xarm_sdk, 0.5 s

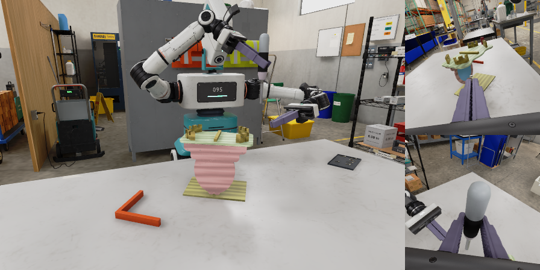R 543 23 407, 58 59 -56, 71 -71 -1, 32. L 521 91 193, 22 -94 -25, -97 -20 -11, 2. Base. Camera 1328 -427 409, -92 27 -27, 29 96 0
right.set_servo_cartesian([542.8, 23.2, 407.1, -179.2, -56.1, 44.5])
right.set_gripper_position(212)
left.set_servo_cartesian([520.6, 91.1, 192.6, -156.2, -74.3, -101.5])
left.set_gripper_position(12)
base.move(0.0, 0.0, 0.0)

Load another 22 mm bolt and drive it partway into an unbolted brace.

right.set_servo_cartesian([536.2, 29.1, 407.9, -179.1, -56.2, 44.5])
right.set_gripper_position(0)
left.set_servo_cartesian([528.2, 36.4, 222.9, -179.8, -85.0, -70.3])
left.set_gripper_position(3)
